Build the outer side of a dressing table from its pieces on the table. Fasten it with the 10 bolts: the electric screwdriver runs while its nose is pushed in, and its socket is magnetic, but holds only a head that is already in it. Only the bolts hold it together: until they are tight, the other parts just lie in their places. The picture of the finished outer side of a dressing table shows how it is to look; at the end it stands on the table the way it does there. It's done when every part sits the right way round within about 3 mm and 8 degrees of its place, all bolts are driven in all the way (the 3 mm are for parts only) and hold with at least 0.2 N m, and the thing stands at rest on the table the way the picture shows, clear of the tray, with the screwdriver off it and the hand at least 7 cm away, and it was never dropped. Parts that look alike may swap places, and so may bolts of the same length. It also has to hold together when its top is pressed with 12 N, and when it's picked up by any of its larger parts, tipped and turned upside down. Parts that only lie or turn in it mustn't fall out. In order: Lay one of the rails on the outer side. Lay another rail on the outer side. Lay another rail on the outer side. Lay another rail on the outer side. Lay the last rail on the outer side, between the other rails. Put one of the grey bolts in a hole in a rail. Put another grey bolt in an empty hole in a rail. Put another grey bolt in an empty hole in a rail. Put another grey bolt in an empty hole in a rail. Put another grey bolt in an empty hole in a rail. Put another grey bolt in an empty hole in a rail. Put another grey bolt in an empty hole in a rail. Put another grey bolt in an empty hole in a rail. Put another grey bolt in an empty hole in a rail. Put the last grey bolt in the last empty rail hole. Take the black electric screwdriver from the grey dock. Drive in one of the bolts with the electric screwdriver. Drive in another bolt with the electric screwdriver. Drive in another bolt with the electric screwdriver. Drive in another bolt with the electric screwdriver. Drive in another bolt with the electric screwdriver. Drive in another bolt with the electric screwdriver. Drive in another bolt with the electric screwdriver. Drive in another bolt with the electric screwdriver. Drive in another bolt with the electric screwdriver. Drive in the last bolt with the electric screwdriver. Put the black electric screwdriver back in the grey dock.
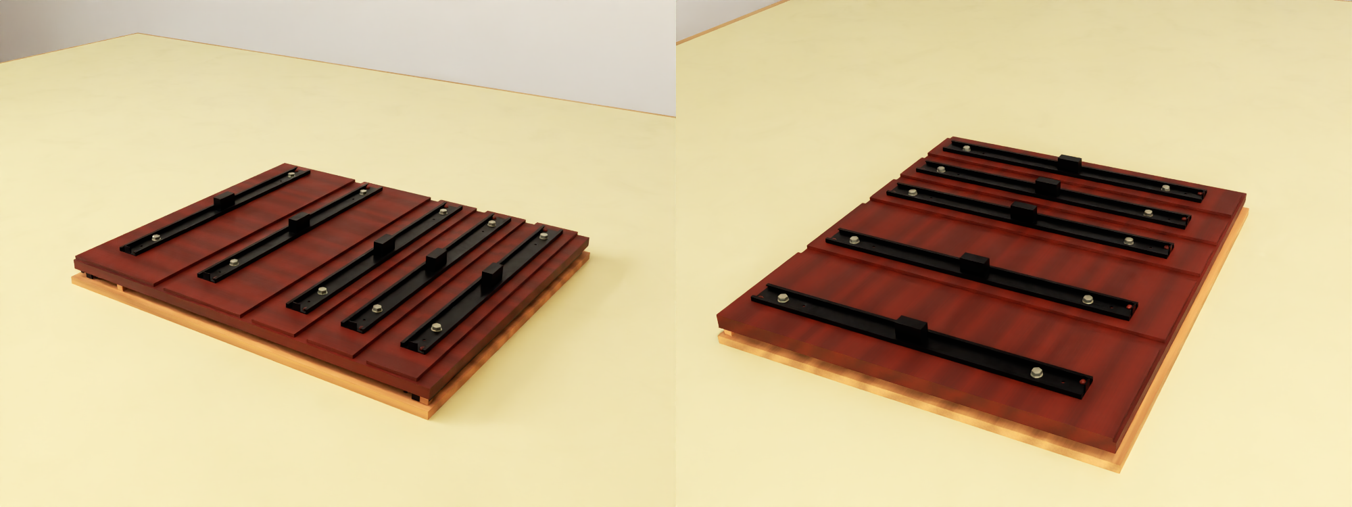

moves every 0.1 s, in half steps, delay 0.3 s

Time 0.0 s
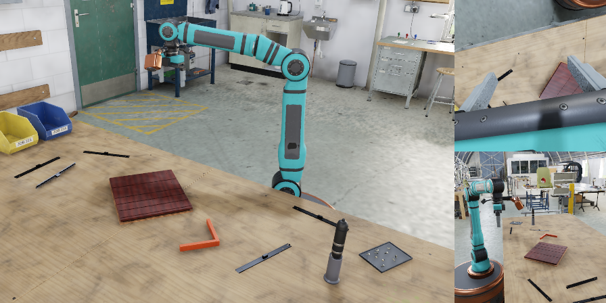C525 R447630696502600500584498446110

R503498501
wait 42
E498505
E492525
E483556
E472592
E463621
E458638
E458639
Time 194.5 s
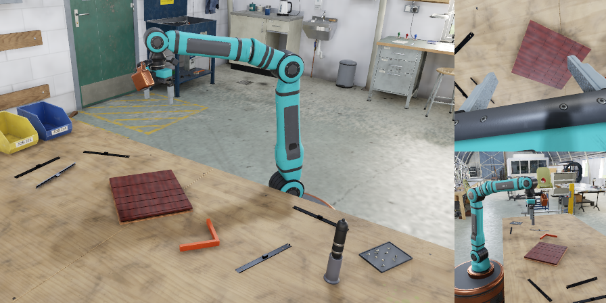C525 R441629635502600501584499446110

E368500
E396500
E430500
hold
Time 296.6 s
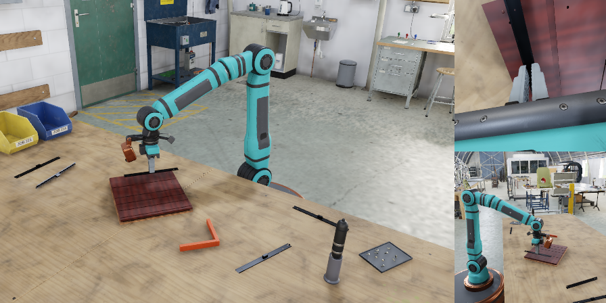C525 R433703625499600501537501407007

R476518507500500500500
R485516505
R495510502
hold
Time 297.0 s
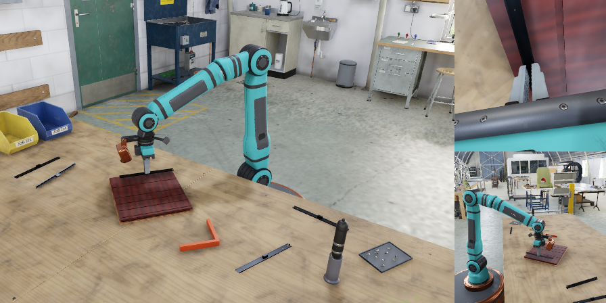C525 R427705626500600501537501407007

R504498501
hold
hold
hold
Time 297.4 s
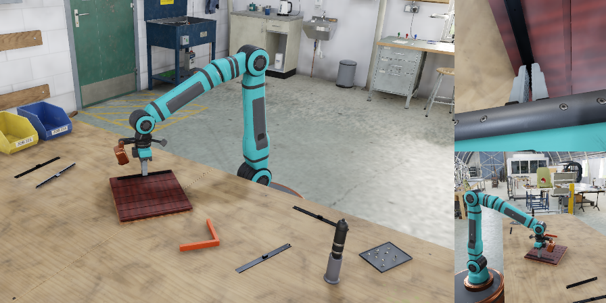C525 R425707626500600501537501407007

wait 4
R502500501
hold
R500502500
hold
R501500498
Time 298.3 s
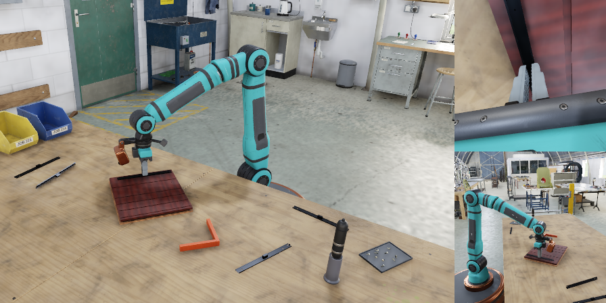C525 R425708626500600501537501407007

hold
R503500499
hold
R501502498
hold
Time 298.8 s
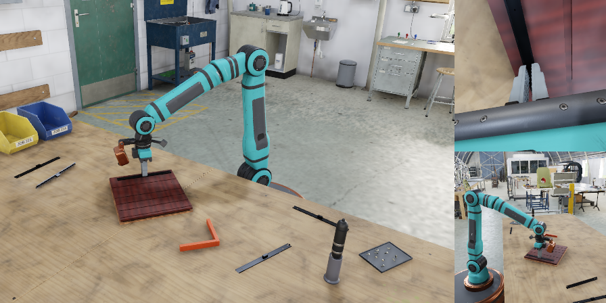C525 R425708626500600501537501407007

R502498501
R502496501
hold
hold
hold
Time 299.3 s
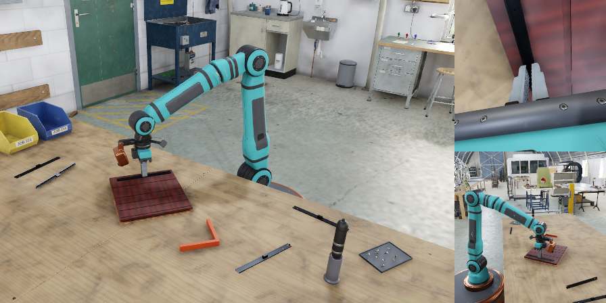C525 R425708626500600501537501407007

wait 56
R501494498
hold
hold
hold
hold
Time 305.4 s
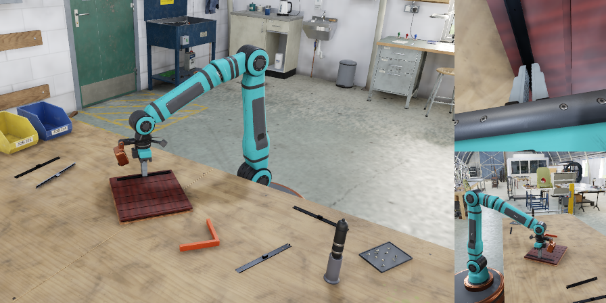C525 R425708626500600501537501407007

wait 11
R504500501
hold
R504500501
R502500501
hold
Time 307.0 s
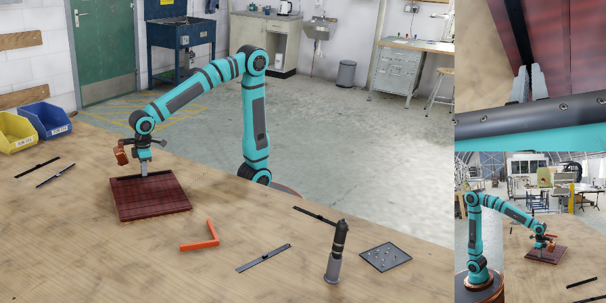C525 R425708626500600501537501407007

R502500501
R502500501
R502502501
hold
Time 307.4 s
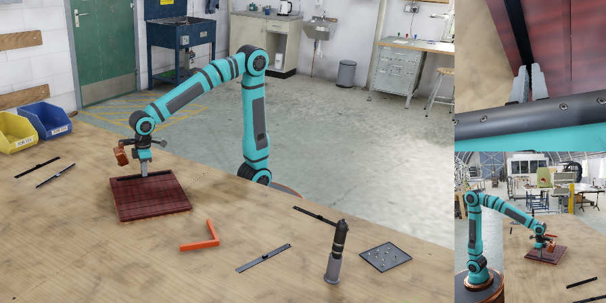C525 R425708626500600501537501407007

R502504501
R502504501
R502498501
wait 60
R502498501500500500517
hold
hold
hold
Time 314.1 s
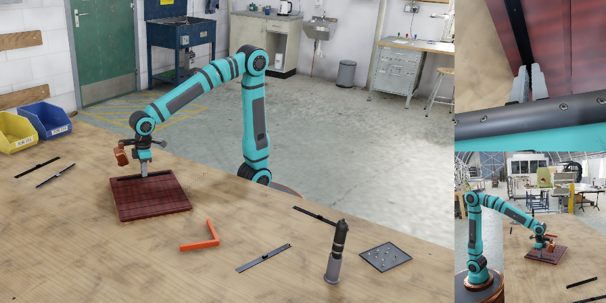C525 R425709626500600501537501407007

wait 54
R503492499
R503472499
R494450500500498500500
R463438500500490500500
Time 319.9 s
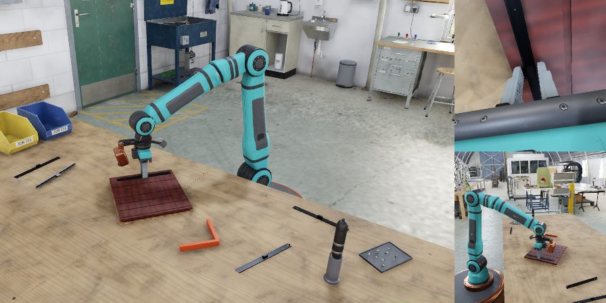C525 R425709626500600501537501407024

R427444499500480500500
R394462495502470501500
R377478495502466501500
R369488494502464501500
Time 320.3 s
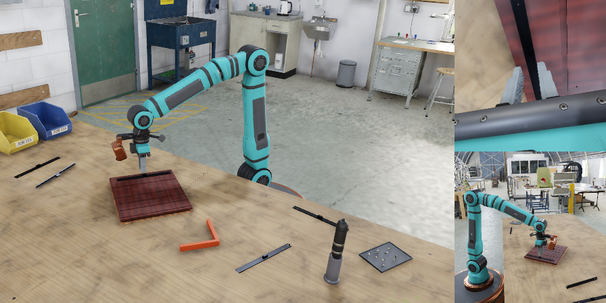C525 R422701626500600500540500408024

R365494493500464500503
R364496493500464500500
R363498494500464500495
R364498492500464503500
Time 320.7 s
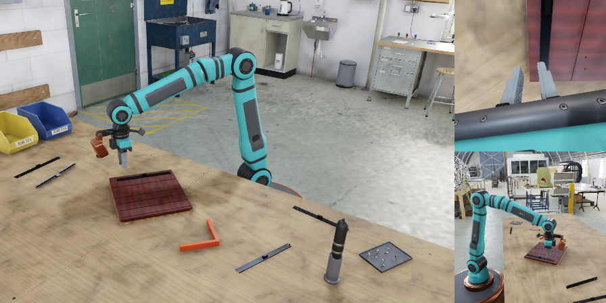C525 R401697624500600501557501418024

R364498489500462503500
R364498488500462503500
R365498489501462502500
R365500489501464502500
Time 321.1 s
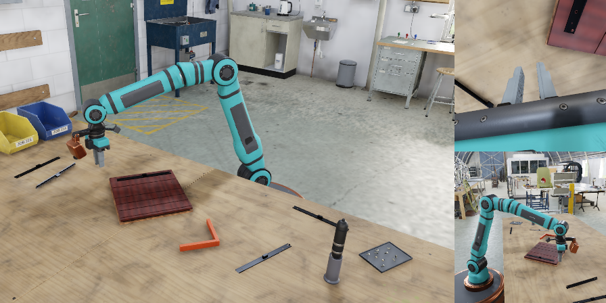C525 R377697623500600500573500432021

R370504488501466502500
R379510490501468502500
R397516495501472502500
R433522499500480500500
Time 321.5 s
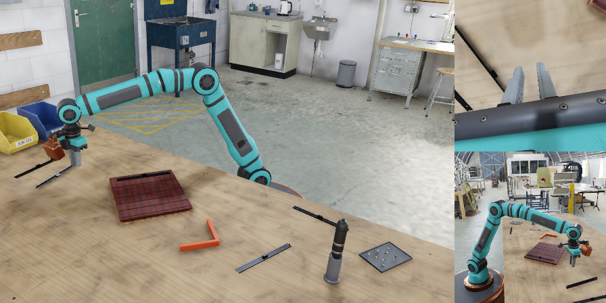C525 R354698621500600501586500450021

R468528501
R492524501
R503518501
R503510501
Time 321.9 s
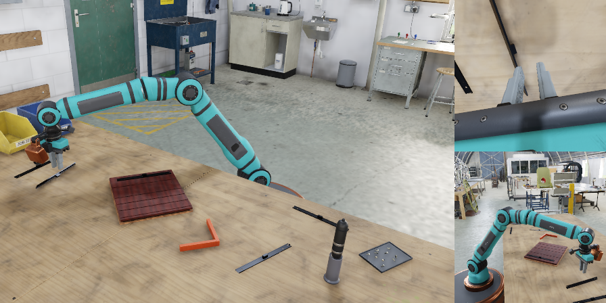C525 R337701620501600501593500463021

R504506500
hold
hold
hold
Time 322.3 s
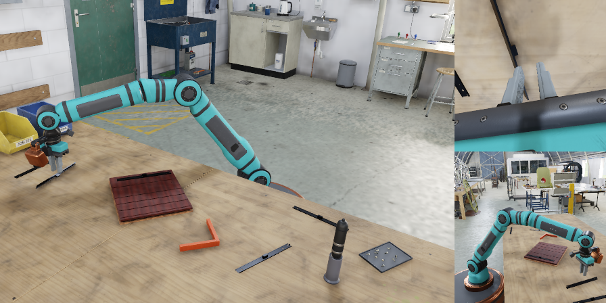C525 R337704620501600501593500464021

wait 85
R503502501
R504514500499500503500
R505526502
R504534500
R501534502
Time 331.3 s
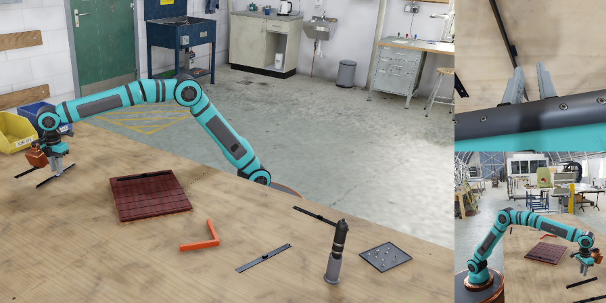C525 R337705620500600500593500464021

R499528503
R500516504
R495504504
R493496503
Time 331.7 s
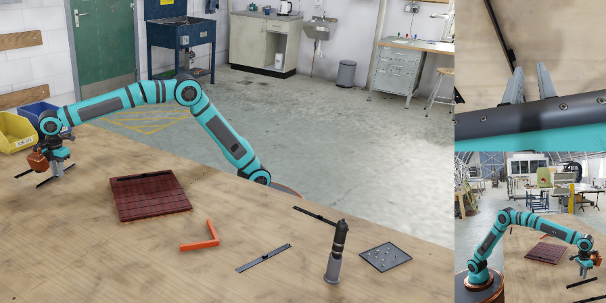C525 R337711620499600500593501464021

R489494504
R487492505
R488492507
R488492507
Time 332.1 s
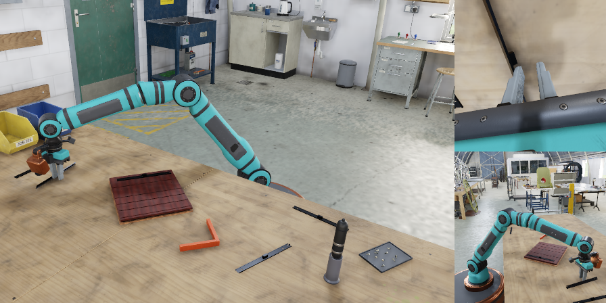C525 R336713621499600500593500464021

R488492507
R488490507
R490490506
R491482510
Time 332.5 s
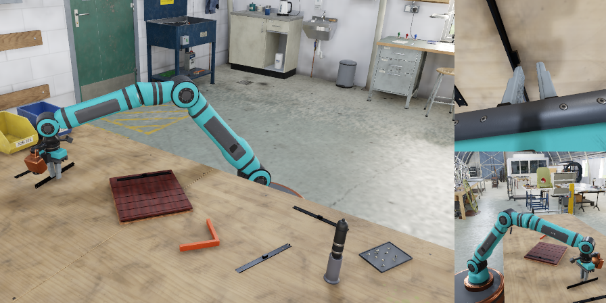C525 R334712621500600500593500464021

R492472518
R491468527
R491472533
R491482531
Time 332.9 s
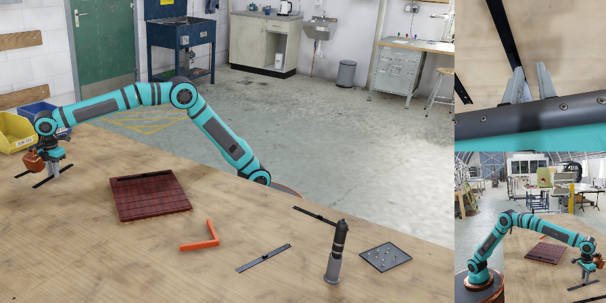C525 R332712622500600500593500464021

R493488526
R496492519
R498494511
R500494506
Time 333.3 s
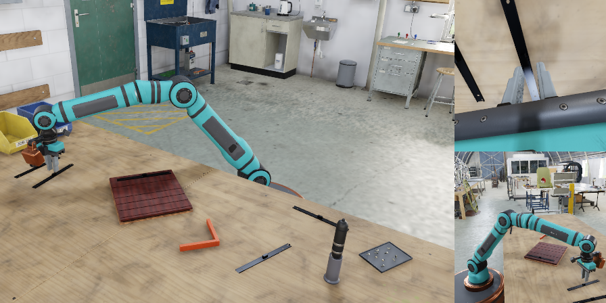C525 R330707627500600500593500464021

R501496504
hold
hold
hold
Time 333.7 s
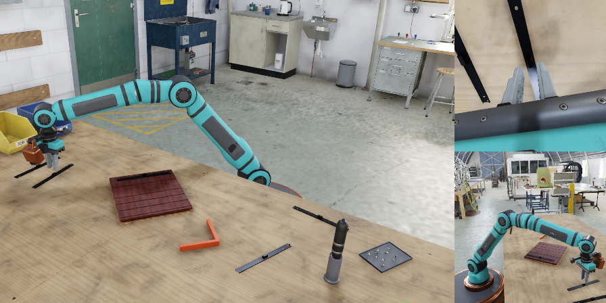C525 R329707630500600500593500464021

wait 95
R502508499
R502524499500500500503
R501538497
R502538499500500500496
R502528499
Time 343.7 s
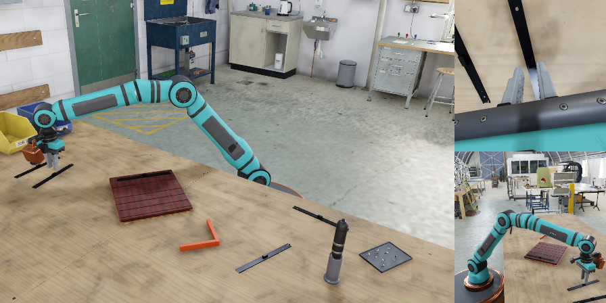C525 R329707630499600500593500464021

hold
hold
R503498501500500500480
hold
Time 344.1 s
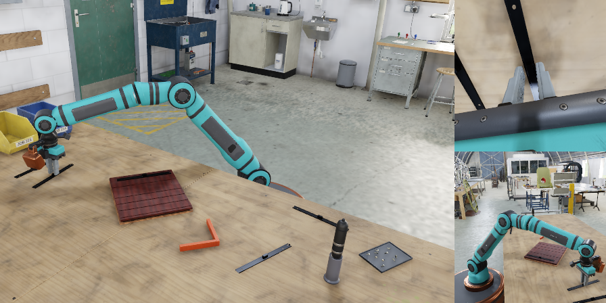C525 R329713630500600500593500464020

hold
hold
hold
hold
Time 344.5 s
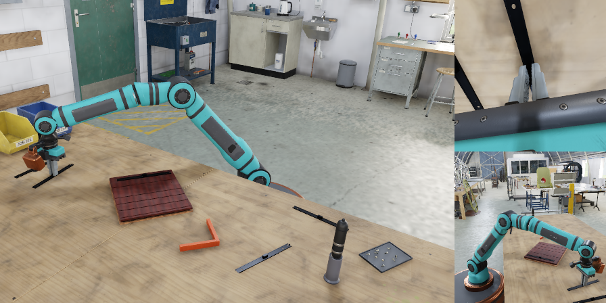C525 R329714630500600500593500464007

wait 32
R503480501
R503456501
R513426499500492500500
R526406496500484500500
R550414492500468500500
R571434486500454500500
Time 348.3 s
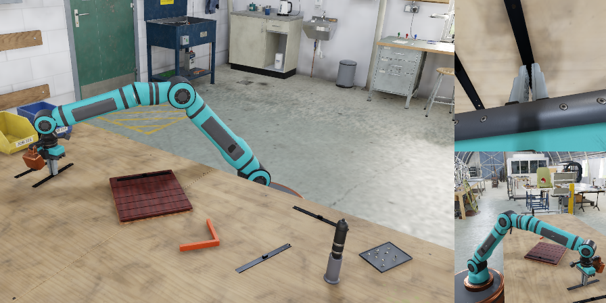C525 R329712630500600500593500464007

R589462484500442500500
R599476483500438500500
R600486482502436500500
R598492481502436500500
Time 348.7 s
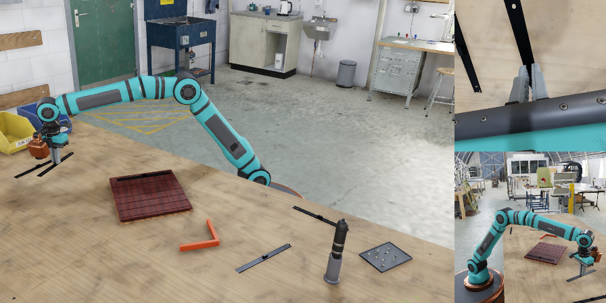C525 R334700629500600500597500475007

R596494480502436500500
R596494481500436500500
R602492483500436500500
R604492485500436500500
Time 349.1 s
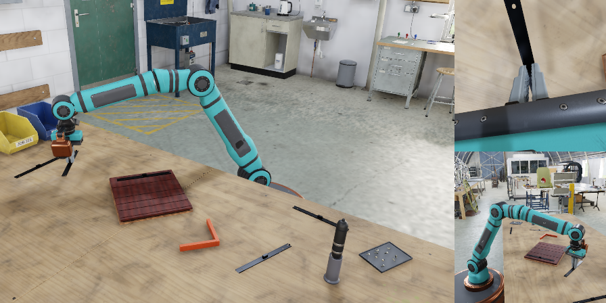C525 R352696625500600500599500516007

R605492484500436500500
R604494483501436498500
R602494484501438498500
R601496481503438500500
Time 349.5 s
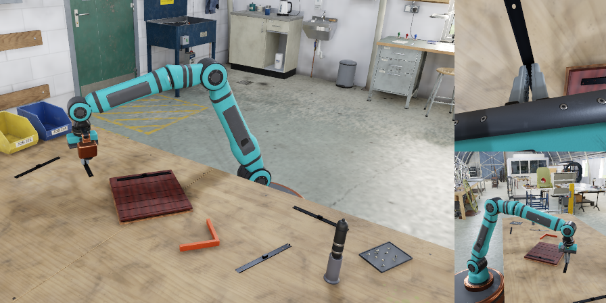C525 R368696622500600500586500552007

R599494480501438501500
R599494478500436500500
R597492478500436500500
R598492476502436499500
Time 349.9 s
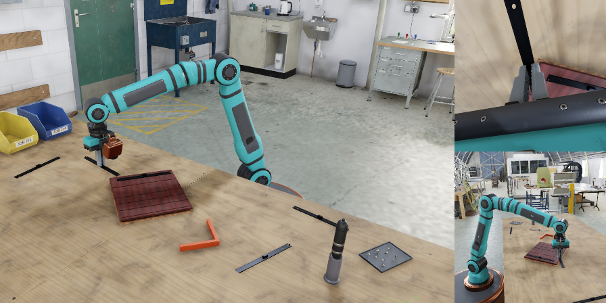C525 R385695619500600500560500580007

R598494478502436499500
R600498481502436499500
R599500483500436500500
R599502484500438500500
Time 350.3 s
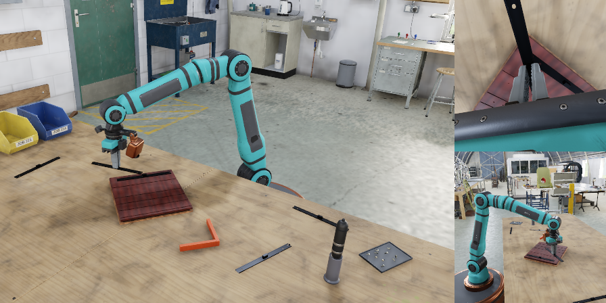C525 R401695616500600500527500596007

R592508486500442500500
R586518486502446500500
R563526490500462498500
R537532494500478500500
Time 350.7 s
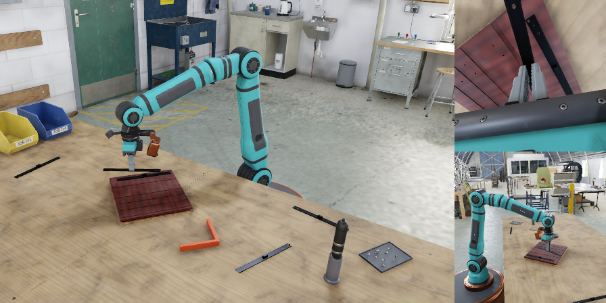C525 R416695613500600500493500600007

R513530498
R504524500
R502514501500500500500
R504506501
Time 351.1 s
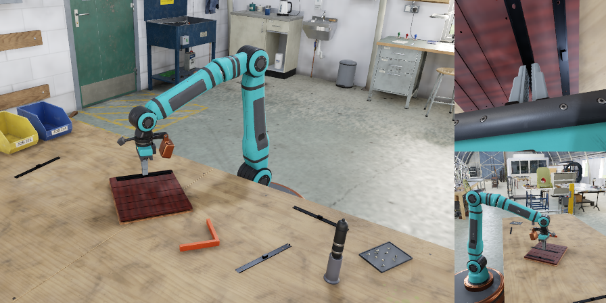C525 R429699611500600501464499593007

R504502501
hold
hold
hold
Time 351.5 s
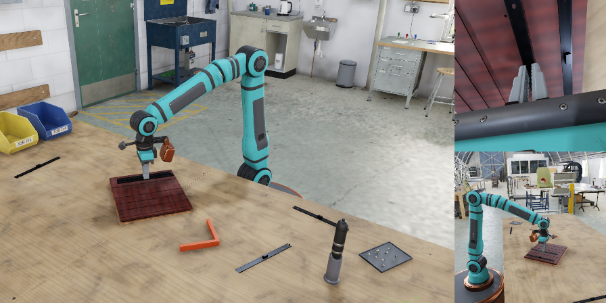C525 R430703610500600501463499593007

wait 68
R503498499
R508502490
R515510482
R519518479
R515524484
R508518490
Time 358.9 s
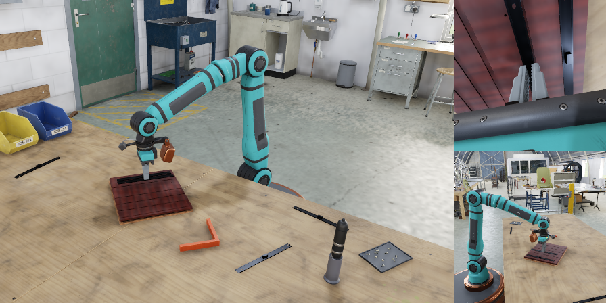C525 R430703610500600501463499593007

R504510495
hold
hold
hold
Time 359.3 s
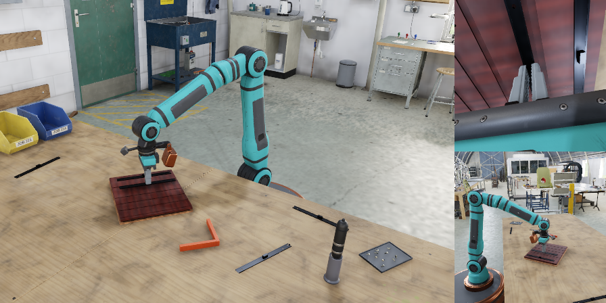C525 R432706607500600501463499593007

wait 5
R502498501
R502500501
hold
R500500500
R502500501
hold
